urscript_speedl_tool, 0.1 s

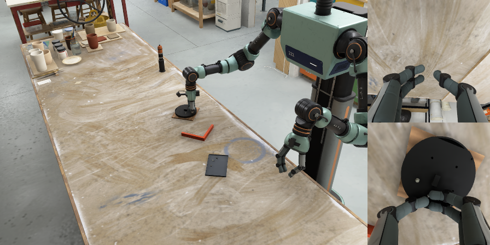R -16 1087 1684, 0 100 0, -5 0 100, 0, tips 0 -8 129, 12 9 130, -12 7 130. L 324 882 938, -27 93 -25, 61 -4 -79, 17, tips 0 18 146, 12 -16 146, -12 -16 146. Base. Camera 1108, -3 57 82, 100 6 0

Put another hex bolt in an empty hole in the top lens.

speedl(in_tool([0.000, 0.000, 0.000, 0.00, 0.00, 0.00]), a=5) # right
rq_move(239) # right
set_thumb([0.000, 0.000, 0.000]) # right
set_index([0.000, 0.000, 0.000]) # right
set_middle([0.000, 0.000, 0.000]) # right
speedl(in_tool([0.000, 0.000, 0.000, 0.00, 0.00, 0.00]), a=5) # left
rq_move(220) # left
set_thumb([0.000, 0.000, 0.000]) # left
set_index([0.000, 0.000, 0.000]) # left
set_middle([0.000, 0.000, 0.000]) # left
set_base([0.000, 0.000, 0.00])
